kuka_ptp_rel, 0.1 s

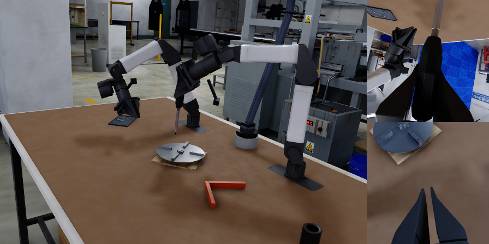R joints -16 25 94 76 48 62, 396 -250 113, 0 70 -71, 100 7 7, 10. L joints 53 0 94 28 88 1, 328 -62 238, 48 -68 -55, 81 59 -3, 29. Camera 1032 922 531, -57 -76 -31, -81 58 6

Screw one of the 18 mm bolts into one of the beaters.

R: PTP_REL {A1 -2.23, A2 -1.30, A3 0.84, A4 -1.13, A5 4.40, A6 2.81}
L: PTP_REL {A1 -0.01, A2 0.07, A3 0.08, A4 2.36, A5 0.82, A6 0.01}
L: GRIP(18.6)
